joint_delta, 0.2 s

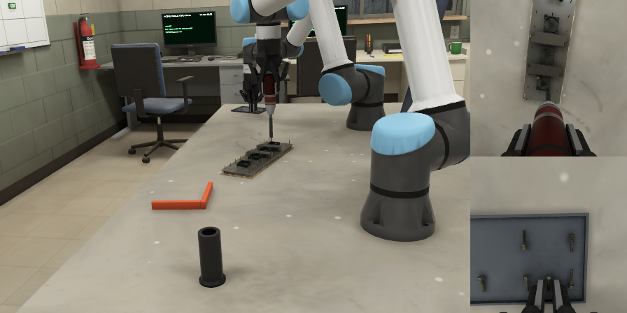R joints -43 21 117 137 89 -109, 532 -667 29, 0 2 -100, -91 40 0, 8. L joints 46 19 88 107 90 -54, 388 -117 211, 0 -1 -100, 98 -18 0, 36. Camera 209 1367 463, 19 -93 -31, -98 -18 -5

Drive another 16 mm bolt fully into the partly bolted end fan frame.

R500501501502500500501 L500499499498500500490
